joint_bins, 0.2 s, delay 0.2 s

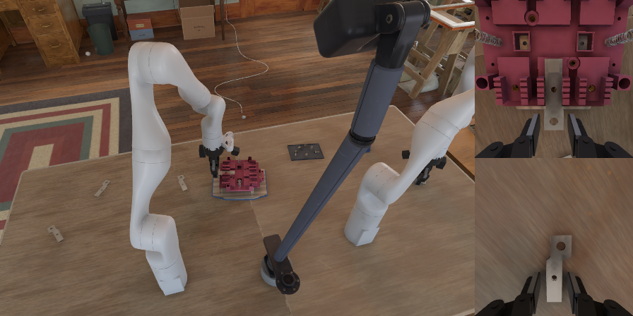R joints -73 38 -11 117 19 26 98, 216 -690 27, -2 -3 -100, 78 -63 0, 34. L joints 23 33 -12 108 10 39 63, 420 110 86, 0 0 -100, -97 24 0, 35. Camera -408 223 989, 68 -17 -71, -25 -97 -1

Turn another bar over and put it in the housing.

128 129 128 128 128 128 128 100 128 128 128 128 128 128 128 103
